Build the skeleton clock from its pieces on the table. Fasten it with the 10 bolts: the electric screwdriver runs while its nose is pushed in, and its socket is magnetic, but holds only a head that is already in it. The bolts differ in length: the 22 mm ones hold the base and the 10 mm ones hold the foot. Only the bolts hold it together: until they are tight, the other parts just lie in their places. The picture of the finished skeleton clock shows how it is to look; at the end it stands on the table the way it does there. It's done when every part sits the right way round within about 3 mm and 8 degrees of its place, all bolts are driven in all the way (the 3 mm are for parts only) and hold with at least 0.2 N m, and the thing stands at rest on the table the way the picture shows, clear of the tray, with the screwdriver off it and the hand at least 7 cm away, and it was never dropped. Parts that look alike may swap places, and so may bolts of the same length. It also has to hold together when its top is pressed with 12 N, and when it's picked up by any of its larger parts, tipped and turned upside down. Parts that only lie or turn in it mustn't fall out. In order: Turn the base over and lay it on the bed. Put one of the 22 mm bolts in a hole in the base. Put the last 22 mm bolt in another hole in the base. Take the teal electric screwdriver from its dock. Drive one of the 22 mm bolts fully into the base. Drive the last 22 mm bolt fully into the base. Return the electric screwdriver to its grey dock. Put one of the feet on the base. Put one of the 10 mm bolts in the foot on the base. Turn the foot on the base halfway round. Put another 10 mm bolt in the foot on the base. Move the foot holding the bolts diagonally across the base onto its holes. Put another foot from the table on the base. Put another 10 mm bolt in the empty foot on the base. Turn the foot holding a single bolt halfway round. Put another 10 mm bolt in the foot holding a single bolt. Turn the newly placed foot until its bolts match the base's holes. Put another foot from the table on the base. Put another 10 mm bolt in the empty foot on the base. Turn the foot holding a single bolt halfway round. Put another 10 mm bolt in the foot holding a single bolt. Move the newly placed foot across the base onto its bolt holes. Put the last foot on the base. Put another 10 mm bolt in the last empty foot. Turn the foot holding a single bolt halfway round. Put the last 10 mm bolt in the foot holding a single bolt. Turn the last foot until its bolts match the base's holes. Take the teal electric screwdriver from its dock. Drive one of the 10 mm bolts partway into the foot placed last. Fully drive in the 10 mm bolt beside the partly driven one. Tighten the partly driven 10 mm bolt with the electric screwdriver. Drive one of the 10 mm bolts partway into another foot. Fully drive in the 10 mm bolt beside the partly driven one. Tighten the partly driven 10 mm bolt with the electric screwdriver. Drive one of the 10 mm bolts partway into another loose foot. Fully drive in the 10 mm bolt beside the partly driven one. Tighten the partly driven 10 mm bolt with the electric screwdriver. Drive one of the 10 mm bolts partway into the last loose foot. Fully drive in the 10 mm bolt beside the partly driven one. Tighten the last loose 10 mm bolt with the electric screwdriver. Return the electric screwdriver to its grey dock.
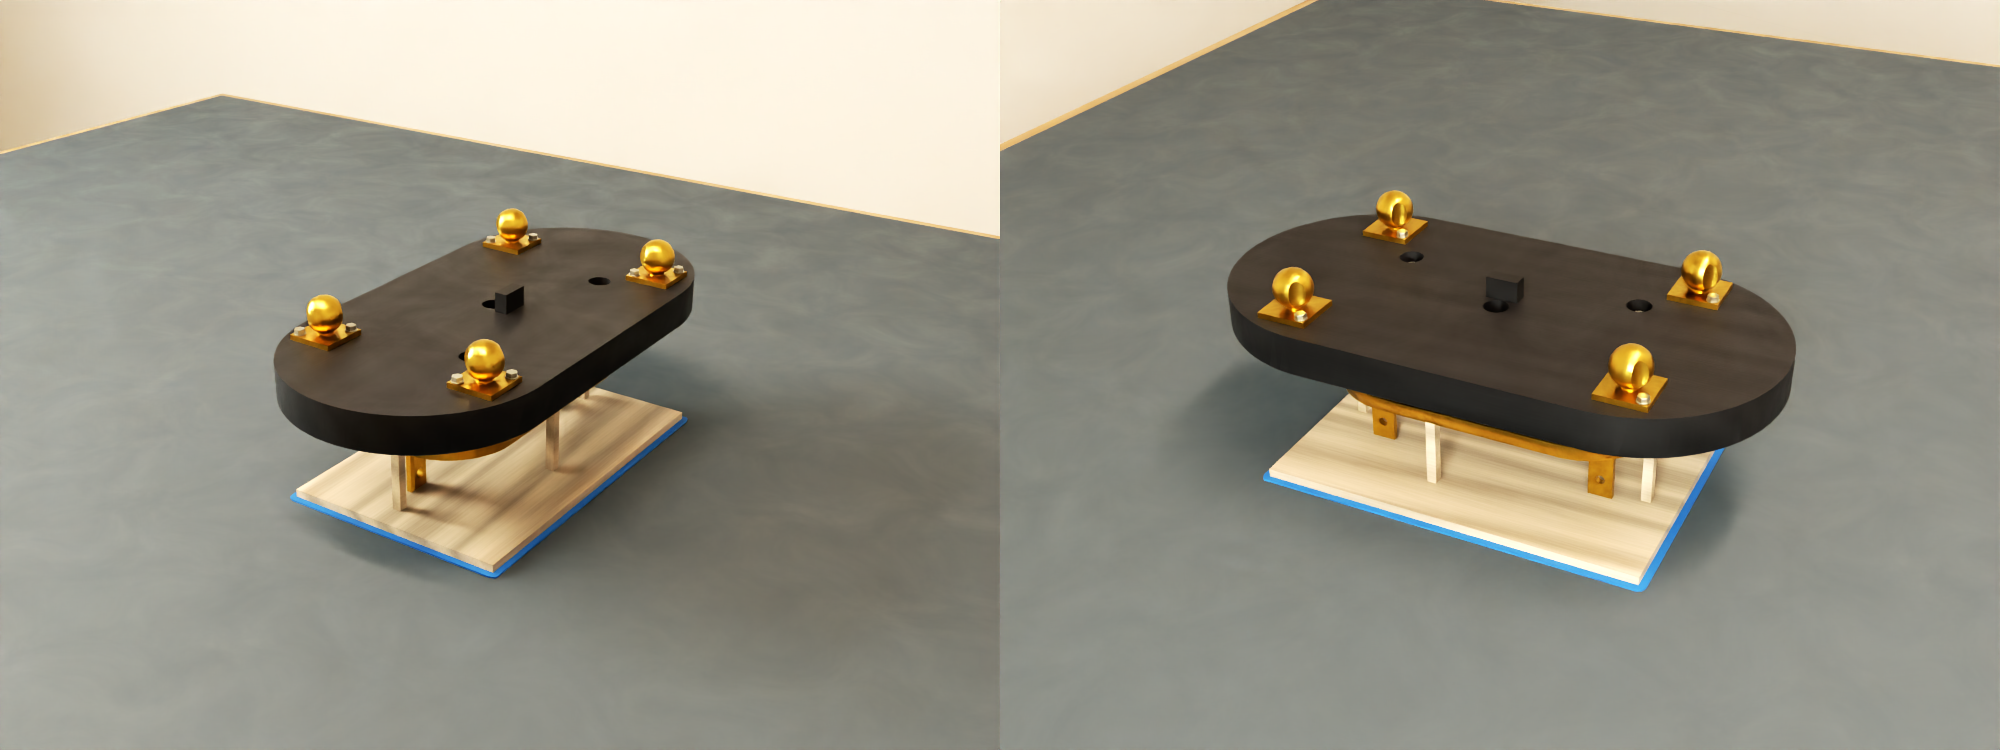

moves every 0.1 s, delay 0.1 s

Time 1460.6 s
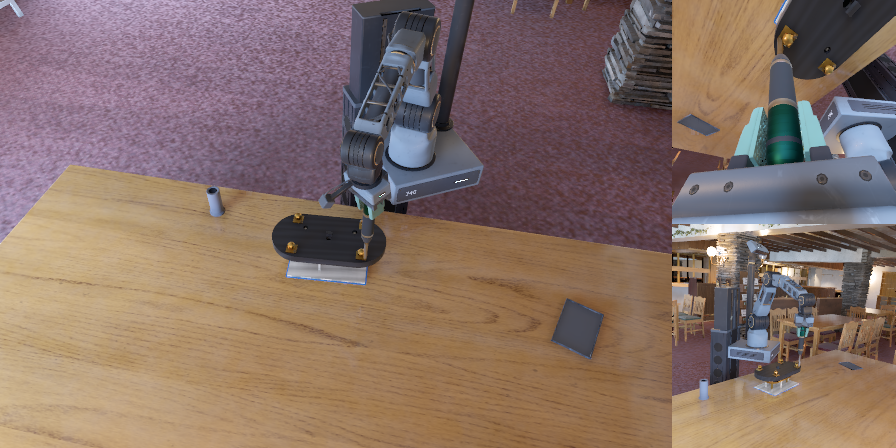C546 R522698451515598513438499579030e547627520

hold
hold
R500504499
hold
R500504500
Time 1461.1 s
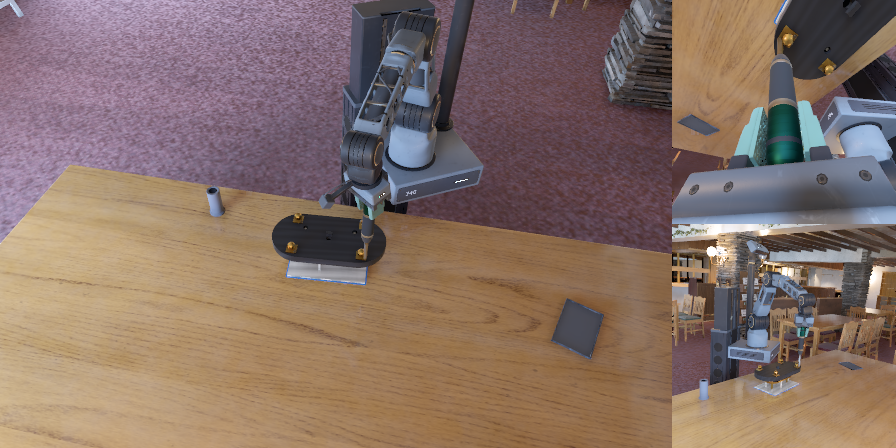C546 R522698451515598513438499579030e547627520

R500504500
hold
hold
R500504500
hold
